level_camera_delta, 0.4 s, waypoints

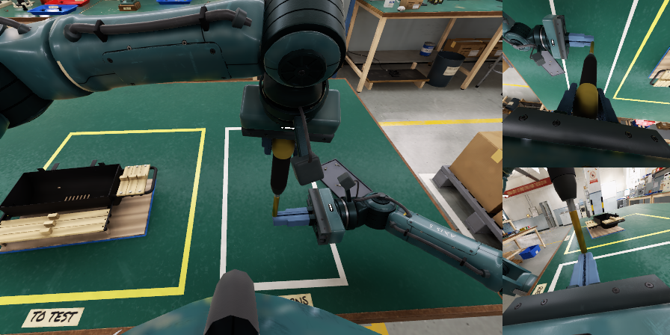R 57 439 285, -100 6 -5, -5 1 100, 2. L 50 250 294, 5 91 42, -99 0 12, 35. Base. Camera 516, 0 71 71, 100 0 0

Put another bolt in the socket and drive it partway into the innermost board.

R502499501501500485498 L501499500500500499465 B500500500
